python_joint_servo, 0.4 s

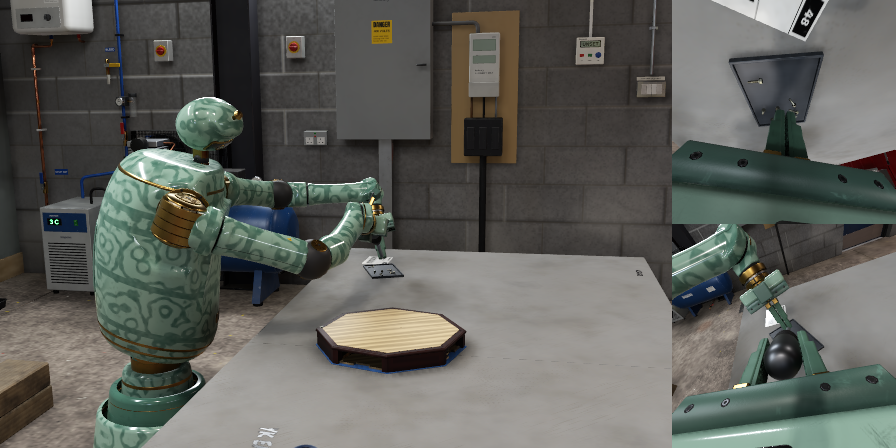R joints 83 -10 -69 68 75 -39 6, 581 281 914, 26 90 -36, 95 -30 -7, 36. L joints 83 57 -63 58 137 -101 108, 616 429 810, 14 -50 -85, 97 -9 22, 2. Torso joints 179. Base. Camera 417 -1952 1373, 3 98 -19, 100 -3 -2
right.servo_j([1.440, -0.168, -1.197, 1.184, 1.314, -0.686, 0.112])
right.gripper.move(0.036)
left.servo_j([1.457, 1.003, -1.092, 1.011, 2.395, -1.757, 1.883])
left.gripper.move(0.002)
torso.move(0.179)
base.move(0.000, 0.000, 0.000)

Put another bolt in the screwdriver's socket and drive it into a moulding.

right.servo_j([1.439, -0.167, -1.196, 1.187, 1.312, -0.684, 0.112])
right.gripper.move(0.026)
left.servo_j([1.459, 1.016, -1.094, 1.059, 2.395, -1.748, 1.916])
left.gripper.move(0.000)
